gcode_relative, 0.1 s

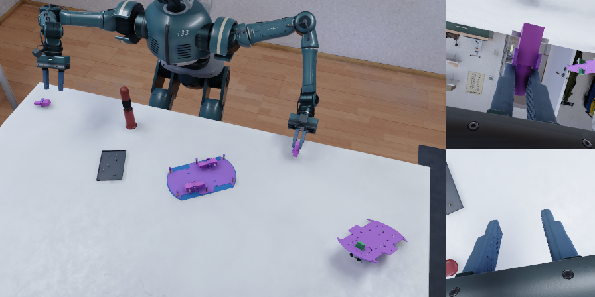R 479 -331 230, 52 7 -85, 13 -99 0, 46. L 351 594 74, 96 -1 -28, 1 100 1, 14. Base. Camera 1577 675 1378, -64 -20 -74, -30 96 0

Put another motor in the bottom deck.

T2 G91 G1 X11.3 Y-12.5 Z6.1 A2.8 B3.6 C-0.1 S0.4
